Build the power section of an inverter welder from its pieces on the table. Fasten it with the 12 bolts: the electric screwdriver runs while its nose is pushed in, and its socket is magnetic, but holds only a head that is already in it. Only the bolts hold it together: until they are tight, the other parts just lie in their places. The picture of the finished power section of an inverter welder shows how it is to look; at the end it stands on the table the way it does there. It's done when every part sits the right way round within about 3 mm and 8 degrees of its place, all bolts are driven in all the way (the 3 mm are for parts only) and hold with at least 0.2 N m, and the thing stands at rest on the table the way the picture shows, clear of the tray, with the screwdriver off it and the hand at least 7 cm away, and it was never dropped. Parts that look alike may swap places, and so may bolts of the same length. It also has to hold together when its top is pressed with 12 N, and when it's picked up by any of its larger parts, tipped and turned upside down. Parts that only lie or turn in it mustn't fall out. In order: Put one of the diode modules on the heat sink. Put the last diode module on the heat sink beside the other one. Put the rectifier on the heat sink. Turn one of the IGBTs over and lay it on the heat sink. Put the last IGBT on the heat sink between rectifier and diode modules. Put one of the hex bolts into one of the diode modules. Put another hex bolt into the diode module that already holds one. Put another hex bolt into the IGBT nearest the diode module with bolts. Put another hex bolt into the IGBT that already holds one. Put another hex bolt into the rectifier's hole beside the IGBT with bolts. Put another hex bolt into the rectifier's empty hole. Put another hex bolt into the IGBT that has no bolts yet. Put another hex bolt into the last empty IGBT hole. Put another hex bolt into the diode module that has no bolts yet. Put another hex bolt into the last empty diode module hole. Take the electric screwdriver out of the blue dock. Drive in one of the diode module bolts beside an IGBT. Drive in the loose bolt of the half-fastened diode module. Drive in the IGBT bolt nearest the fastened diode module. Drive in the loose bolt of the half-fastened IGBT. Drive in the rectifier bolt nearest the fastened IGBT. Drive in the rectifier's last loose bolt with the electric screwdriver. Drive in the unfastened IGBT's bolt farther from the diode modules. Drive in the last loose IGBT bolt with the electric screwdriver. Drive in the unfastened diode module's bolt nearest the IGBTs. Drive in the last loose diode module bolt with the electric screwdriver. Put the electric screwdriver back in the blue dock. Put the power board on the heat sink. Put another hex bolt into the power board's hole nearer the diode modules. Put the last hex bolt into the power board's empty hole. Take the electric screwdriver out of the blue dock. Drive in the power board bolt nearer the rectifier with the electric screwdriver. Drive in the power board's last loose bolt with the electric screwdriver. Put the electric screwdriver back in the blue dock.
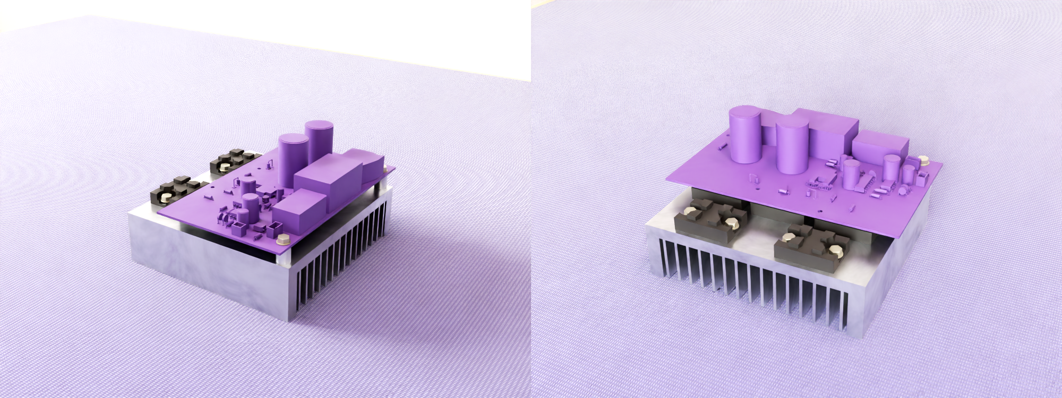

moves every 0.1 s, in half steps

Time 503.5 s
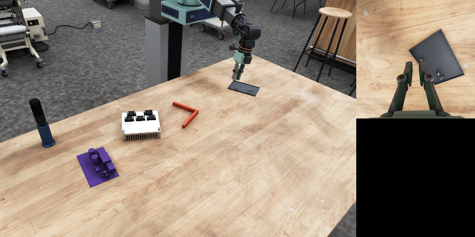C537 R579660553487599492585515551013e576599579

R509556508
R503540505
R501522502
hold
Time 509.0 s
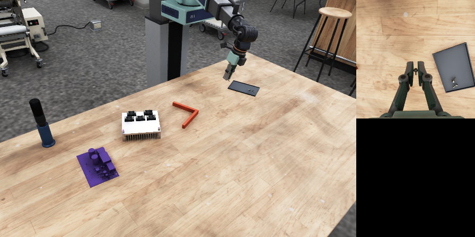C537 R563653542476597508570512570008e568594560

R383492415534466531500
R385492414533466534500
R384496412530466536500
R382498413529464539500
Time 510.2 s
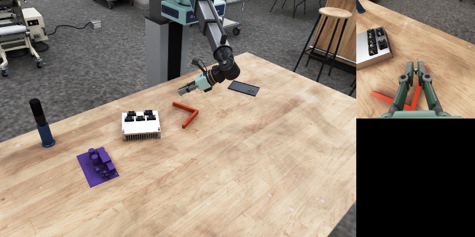C537 R507651499417555511515503599008e550615517

R380500409506460547500
R384502412504460548500
R392506419502462545500
R409516428501466538500
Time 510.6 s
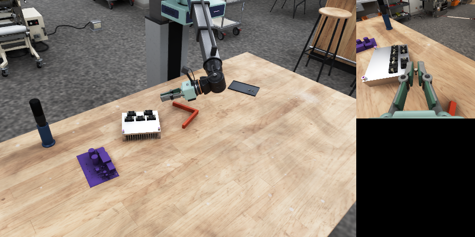C537 R489651485405532494494501600008e540626512

R430524445500474528500
R456528467498482517500
R478526485499490510500
hold
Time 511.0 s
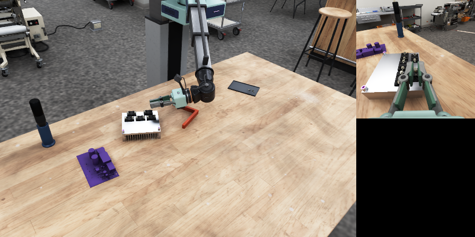C537 R480655479403520484483500599008e533635511

hold
hold
hold
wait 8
R502502499499500498500
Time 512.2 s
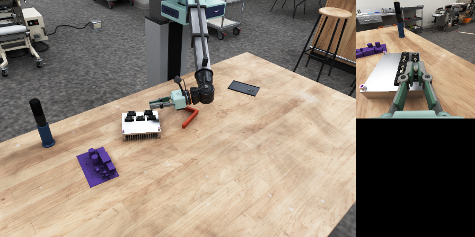C537 R480656478403519483482499598008e533637512

R503504498500500496500
R505508497
R504510500
R502510499
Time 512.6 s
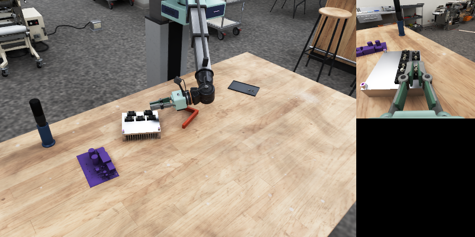C537 R481657478404521483482500598008e533637511

R500510500
R500512500
R500512500
R500510500
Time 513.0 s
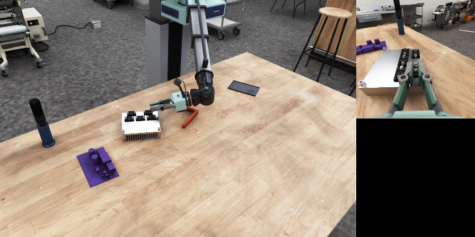C537 R481659478404521483482500598008e533638511

R500510500
R500510500
R500500500
hold
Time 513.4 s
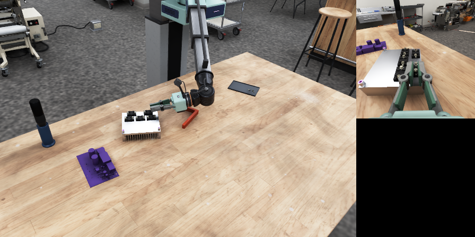C537 R481659478404520483482500598008e533639511

hold
hold
hold
hold
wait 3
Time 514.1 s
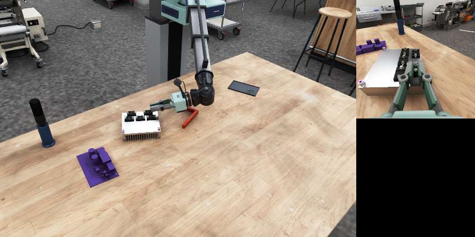C537 R481659478404521483482500598008e533639511

hold
R500502500
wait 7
R501502502
R502502499
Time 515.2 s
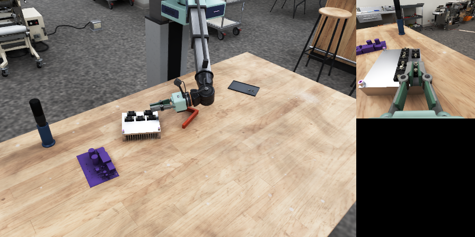C537 R481659478404521483482500598008e533639511

R501502497
R499502498
hold
R498502501
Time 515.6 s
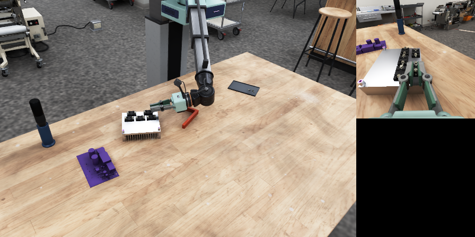C537 R481659478404521483482500598008e533639511

R498504501
hold
R500504500
R500504500
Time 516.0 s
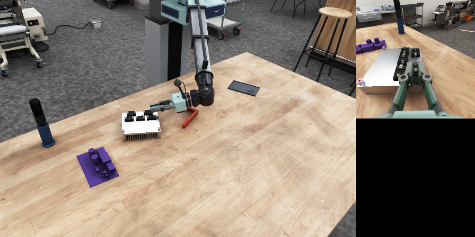C537 R481660478404521483482500598008e533639511

R500504500
R500504500
hold
R500504500
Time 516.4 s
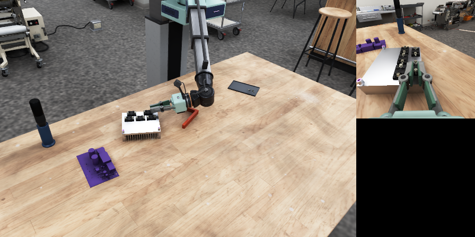C537 R481660478404521483482500598008e533640511

R500504500
R500504500
R500504500
hold
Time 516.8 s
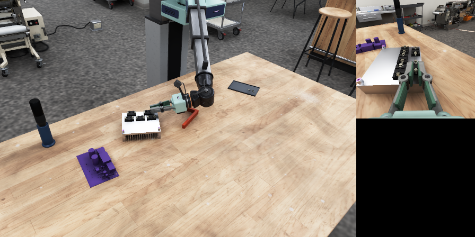C537 R481661478404521483482500598008e533640511

R500506500
hold
R500504500
hold
R500502500500500500500
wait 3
R500500500
hold
hold
